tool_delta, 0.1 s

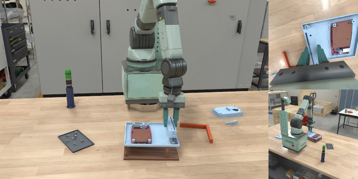R 147 461 856, 0 100 -5, -100 0 0, 28. Camera 573, 0 35 94, 100 -1 0

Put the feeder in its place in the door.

R500500503500500500472
